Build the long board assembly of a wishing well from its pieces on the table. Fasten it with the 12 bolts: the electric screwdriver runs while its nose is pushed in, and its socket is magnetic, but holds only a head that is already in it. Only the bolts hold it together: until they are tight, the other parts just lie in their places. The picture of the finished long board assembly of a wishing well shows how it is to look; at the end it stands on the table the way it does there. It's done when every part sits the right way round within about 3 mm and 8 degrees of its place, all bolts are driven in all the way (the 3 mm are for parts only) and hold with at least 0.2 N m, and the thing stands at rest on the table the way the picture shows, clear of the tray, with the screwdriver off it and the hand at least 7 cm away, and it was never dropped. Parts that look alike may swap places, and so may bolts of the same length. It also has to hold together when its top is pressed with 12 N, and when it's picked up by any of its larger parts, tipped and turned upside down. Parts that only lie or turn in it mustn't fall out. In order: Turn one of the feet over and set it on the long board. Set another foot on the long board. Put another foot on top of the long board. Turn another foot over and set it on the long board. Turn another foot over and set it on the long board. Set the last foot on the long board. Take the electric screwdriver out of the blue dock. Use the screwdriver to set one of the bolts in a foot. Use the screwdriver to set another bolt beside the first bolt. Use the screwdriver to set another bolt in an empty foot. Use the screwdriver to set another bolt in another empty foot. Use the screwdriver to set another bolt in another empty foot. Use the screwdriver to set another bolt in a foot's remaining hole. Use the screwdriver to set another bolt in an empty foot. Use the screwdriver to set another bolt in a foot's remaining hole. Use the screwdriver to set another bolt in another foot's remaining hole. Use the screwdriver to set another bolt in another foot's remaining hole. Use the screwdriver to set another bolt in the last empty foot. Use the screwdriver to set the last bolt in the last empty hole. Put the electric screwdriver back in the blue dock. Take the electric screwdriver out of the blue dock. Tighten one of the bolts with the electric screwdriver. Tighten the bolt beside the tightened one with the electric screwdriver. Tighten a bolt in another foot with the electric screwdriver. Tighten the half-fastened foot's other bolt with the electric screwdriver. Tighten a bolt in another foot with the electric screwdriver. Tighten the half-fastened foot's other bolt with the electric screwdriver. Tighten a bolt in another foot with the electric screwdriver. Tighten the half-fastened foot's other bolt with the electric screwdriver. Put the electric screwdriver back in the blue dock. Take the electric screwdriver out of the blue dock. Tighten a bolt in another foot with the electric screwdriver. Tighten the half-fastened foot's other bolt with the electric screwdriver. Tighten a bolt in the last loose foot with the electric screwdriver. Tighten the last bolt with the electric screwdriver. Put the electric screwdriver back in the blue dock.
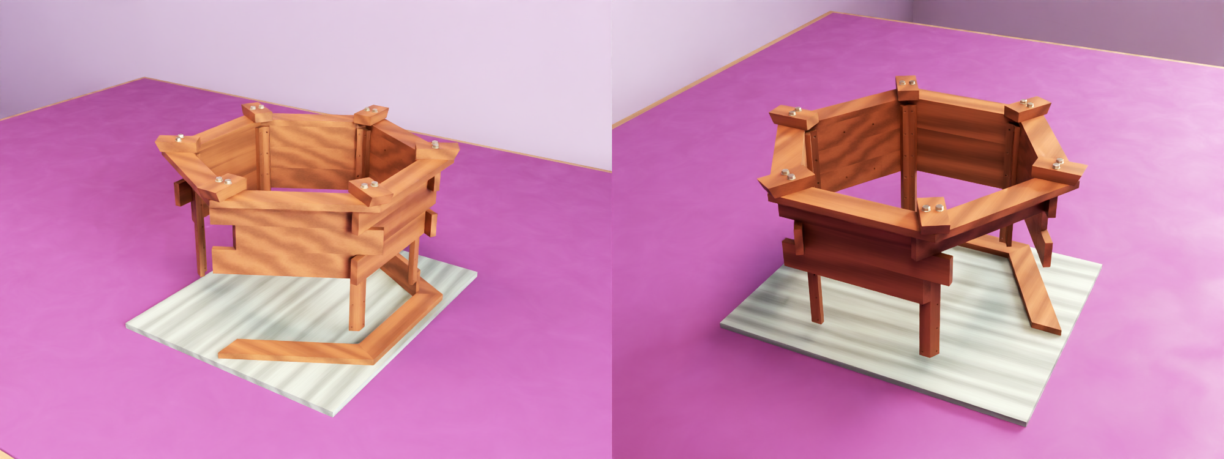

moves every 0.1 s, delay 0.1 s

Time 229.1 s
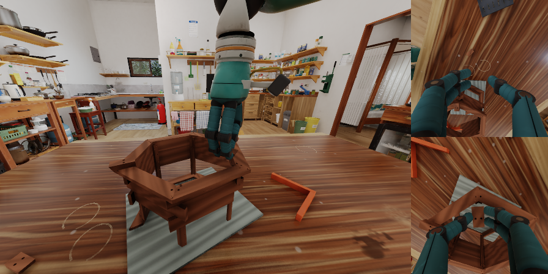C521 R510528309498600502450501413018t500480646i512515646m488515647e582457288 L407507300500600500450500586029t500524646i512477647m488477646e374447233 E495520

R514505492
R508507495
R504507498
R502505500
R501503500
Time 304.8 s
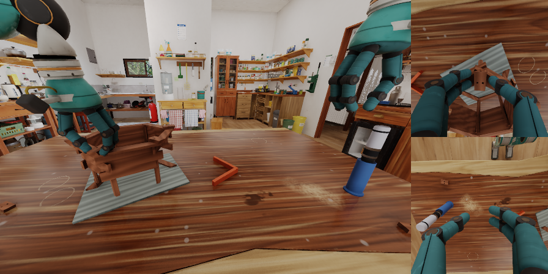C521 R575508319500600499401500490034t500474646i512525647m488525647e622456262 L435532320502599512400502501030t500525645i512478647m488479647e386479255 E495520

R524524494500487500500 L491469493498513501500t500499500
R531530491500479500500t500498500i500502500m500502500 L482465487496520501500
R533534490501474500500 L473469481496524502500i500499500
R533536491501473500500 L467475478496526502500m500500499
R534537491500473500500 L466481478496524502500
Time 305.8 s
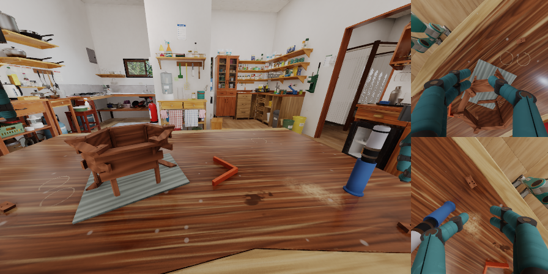C521 R608543311500600500443500418038t500472646i512527647m488527647e634463245 L411508303500600500422500563030t500524645i512477647m488477646e374465240 E495520

R530533493501475500500 L493496496
R526529493500478500500
R519526495500482500500
R511524497501486500500
R506520499501492500500
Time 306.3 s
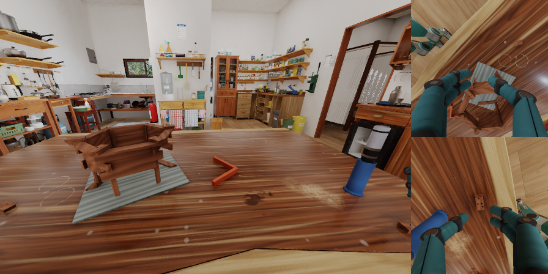C521 R622560308500600500480500402038t500472646i512527647m488527647e636467242 L409507302500600500423500563030t500524645i512477647m488477646e373464238 E495520

R503515499
R501509499
hold
hold
hold
hold
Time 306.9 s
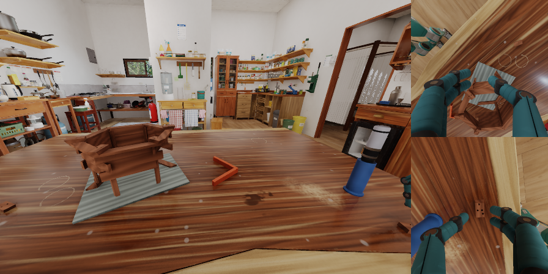C521 R623565307500600501485500401038t500472646i512527647m488527647e636470243 L409507302500600500423500563030t500524645i512477647m488477646e373464238 E495520

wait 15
R499501500t500504500i500497500m500497500
R499506500t500504499i500496499m500496499
R500512500t500509497i500493498m500493498
R500515500t500512496i500490497m500490497
R500516499t500499501i500501501m500501501
R500515499i500503501m500503501
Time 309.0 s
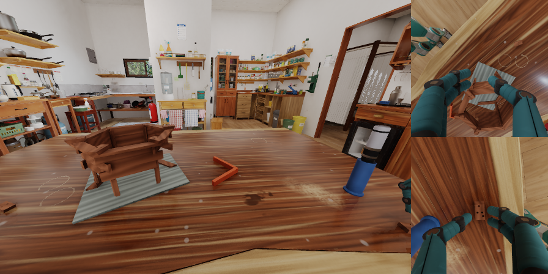C521 R623570307500600500485500401023t500480643i512520645m488520645e635473244 L409507302500600500423500563030t500524645i512477647m488477646e373464238 E495520

R500513500
R500511500e497504506
R500508500
R500503501
R500503500
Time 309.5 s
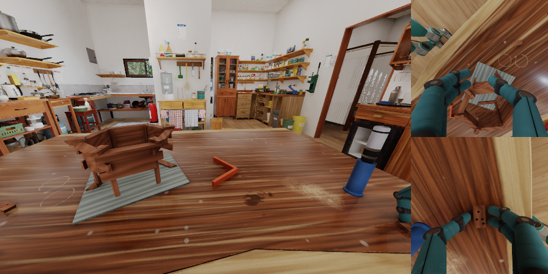C521 R623576307500600501484501401031t500475646i512523646m488523646e634476246 L409507302500600500423500563030t500524645i512477647m488477646e373464237 E495520

R500503500499499500500
Rt500505500i500497501m500497501
Ri500496500m500496500
Rt500505500
Rt500506500i500494500m500494500
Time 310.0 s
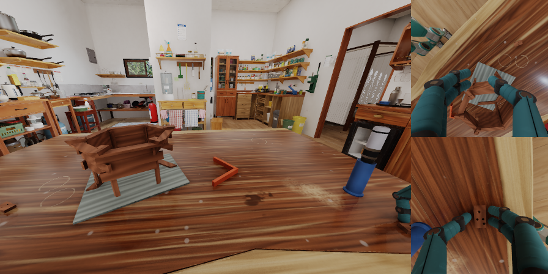C521 R623576307500600500485500401028t500477646i512523647m488523647e634476246 L409507302500600500423500563030t500524645i512477647m488477646e373465238 E495520

R500503499t500506500i500495500m500495500
Rt500506500i500495500m500495500
Rt500507499i500495500m500495500
Rt500502499i500499500m500498500
Rt500507497i500496498m500497498
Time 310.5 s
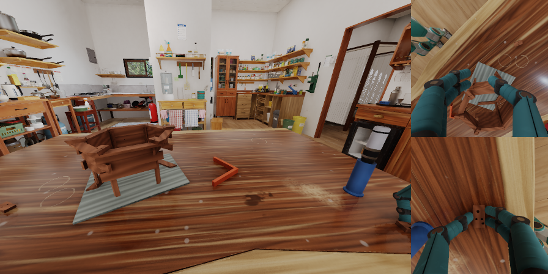C521 R623576308500600501485501401019t500481647i512517647m488516647e634476246 L409507302500600500423500563030t500524645i512477647m488477646e373465238 E495520

Rt500512495i500493497m500493497
Rt500517493i500491496m500491496
Rt500516494 L500500500
Rt500515495
Rt500514495
Ri500491497
Rm500491497
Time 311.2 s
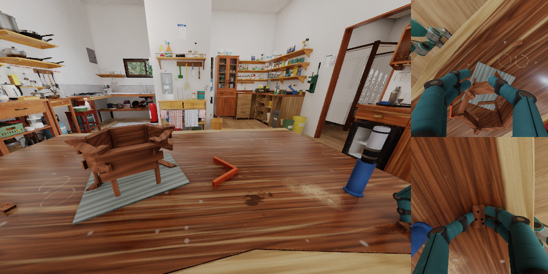C521 R623576308500600501485501401017t500482645i512516646m488515646e634476246 L409507302500600500423500563030t500524645i512477647m488477646e373465238 E495520

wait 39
Rm500490496
hold
hold
hold
hold
hold
hold
hold
hold
hold
hold
hold
hold
hold
hold
hold
hold
hold
hold
hold
hold
hold
hold
hold
hold
hold
hold
hold
hold
hold
hold
Rt500513496
hold
hold
hold
hold
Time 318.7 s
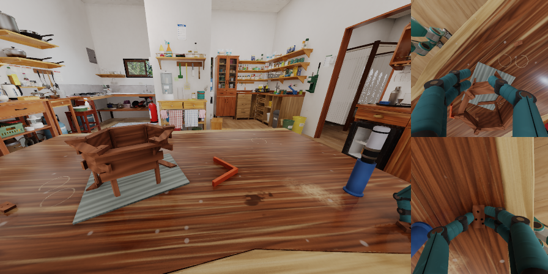C521 R623576308500600501485501401017t500482646i512516646m488515646e634476246 L409507302500600500423500563030t500524645i512477647m488477646e373465238 E495520

hold
hold
hold
hold
hold
hold
hold
hold
hold
hold
hold
hold
hold
hold
hold
hold
Rm500491497
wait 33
Lt500502500i500498500m500498500
R499497498499501499500 L505502500500502500500t500505500i500495500m500495500
R499490497499502499500 L513506499500505500500
R496482499499506497500t500513495 L516508498500512501500
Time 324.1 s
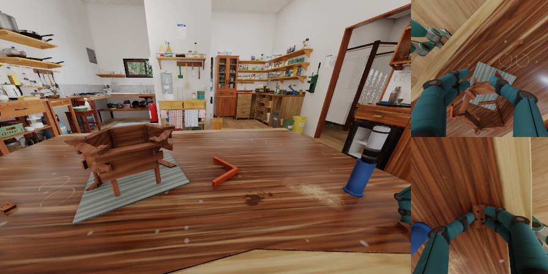C521 R623575307501600500484500401017t500482646i512516646m488515646e634476246 L410508302500600500424500565036t500527645i512474647m488474646e373465238 E495520

R493480500498512494500m500490496 L515507498499520502500
R486483500497516492500 L515507498498526502500
R480487499497518492500 L515507499498528501500
R475492499496519492500 L515507499499528502500
R474496499495520491500 L516506498499528503500
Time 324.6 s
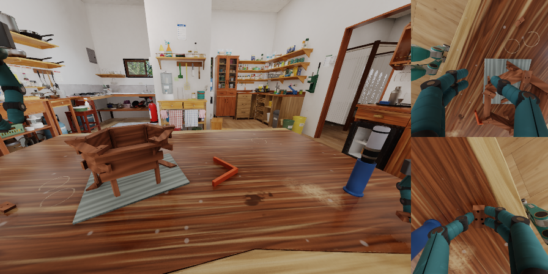C521 R616566306512599495459500409016t500482646i512516646m488515646e633472248 L418512301497600499457500590040t500529645i512472647m488472646e376467242 E495520

R474499499494520491500 L517506498499528503500
R474500498494519492500 L517506499500527503500
R474500498494519493500 L516507498500527503500
R475500497493520493500 L516507498500528503500
R475500498492520493500 L516506498500528503500
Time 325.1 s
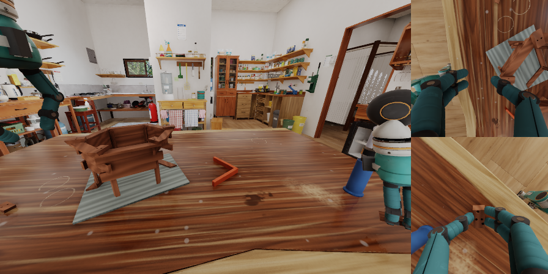C521 R602566305522595478429500429016t500482646i512516646m488515646e626478259 L427515300491600501509499600040t500529645i512472647m488472646e379469248 E495520

R475501499492519494500 L517507498501528504500
R475502499492519495500 L517508498502527504500
R475502498491519495500 L519508498502527504500
R475501498491519496500 L519509497502528504500
R476500498491520497500 L518510497503528503500
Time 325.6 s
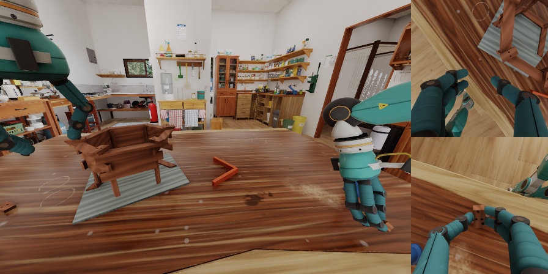C521 R588566303520587456408500460016t500482646i512516646m488515646e614485270 L437519299486598510558500582040t500529645i512472647m488472646e383471252 E495520

R476500498491520498500 L518510497504527503500
R475500498491519498500 L518510497505527503500
R475501498490519499500 L519511497505527503500e501502503
R476501498490519500500 L517511497506526503500
R477501498490519500500 L518511497507527502500
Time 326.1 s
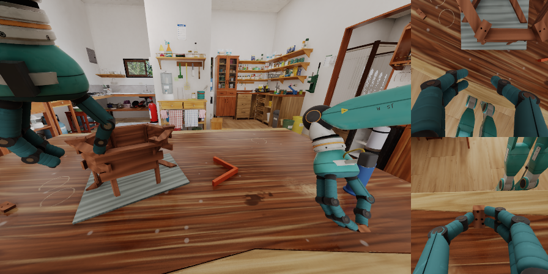C521 R575565302503577436400500496016t500482646i512516646m488515646e604491276 L447524298489596525591500542040t500529645i512472647m488472646e385473254 E495520

R476500498491519501500 L519511497507527502500
R477501497491519502500 L519513497507526501500
R477500498490520502500 L519514497508527500500
R477500498490520503500 L519514497509527499500
R477501497491519504500 L519514497510526498500
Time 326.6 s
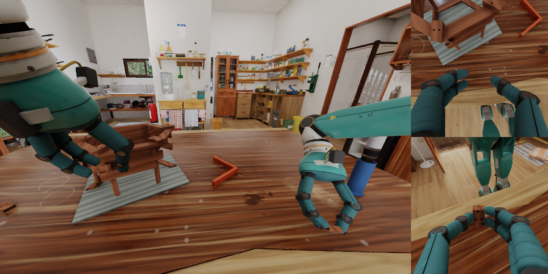C521 R561565300476564427405500532016t500482646i512516646m488515646e599498278 L458531297503591541600500492040t500529645i512472647m488472646e384478253 E495520

R477501498492519504500 L520515497510526497500
R477501498492520505500 L521516497510526496500
R477501497492520506500 L521516497510526495500
R477500497492519507500 L521517497510525493500
R477500497493519507500 L522517498510524491500
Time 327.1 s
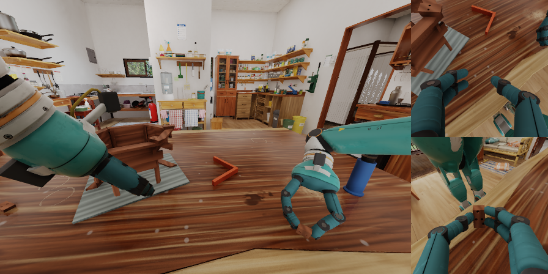C521 R548565299445549433423500564016t500482646i512516646m488515646e600504274 L470539296532581549584500446040t500529645i512472647m488472646e380485247 E495520

R477500496493520507500 L522518498510524490500e493511488
R476500496494520508500 L522518499511524489500
R476501495495519508500 L523518499510523487500
R477500495495520509500 L525520499509523485500
R477500495496520509500 L527522499508522483500
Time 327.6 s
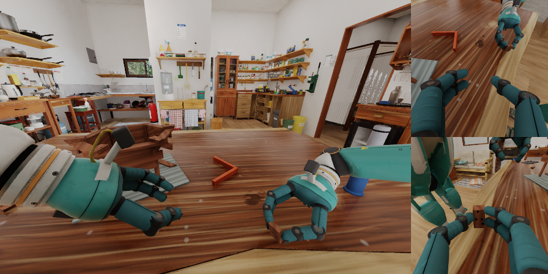C521 R534564297418532453451500587016t500482646i512516646m488515646e608511265 L483548295567562541552500415040t500529645i512472647m488472646e378492242 E495520

R478502495497518509500 L529522499508520482500
R480503495498517508500 L528520500507518481500
R483506495498515507500 L526520499505516480500e534508531
R486508497499513507500 L522519498504513481500
R488511497499511506500 L516522497503511484500
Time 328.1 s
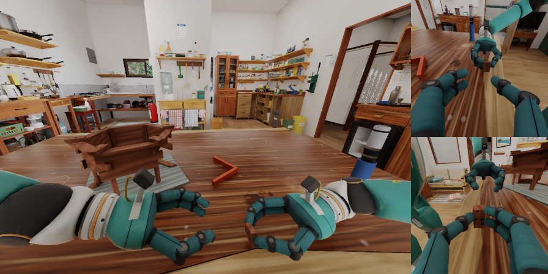C521 R523566295403517480480500598016t500482646i512516646m488515646e614518252 L499559294594529519520500402040t500529645i512472647m488472646e390493256 E495520

R492512498499508504500 L510520499502508486500
R495512499500505502500 L507519498501505490500
R498511500 L504516498
R499507500 L502510500
L501504500
